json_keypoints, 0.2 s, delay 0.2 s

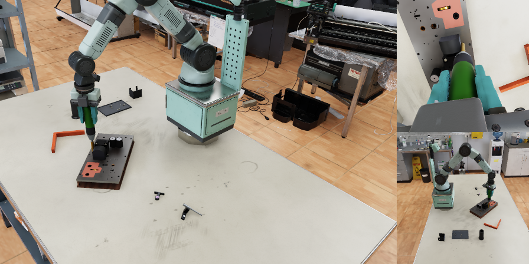R 479 -99 208, 0 0 -100, 71 -70 0, 34. Camera 1001 1020 933, -59 -60 -54, -74 68 5
{"arm": {"points": [479.4, -98.8, 328.1, 459.8, -80.2, 208.0, 498.7, -118.3, 208.1]}}

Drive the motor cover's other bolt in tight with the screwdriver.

{"arm": {"points": [479.1, -98.7, 324.8, 472.1, -92.2, 204.8, 486.4, -106.2, 204.9]}}
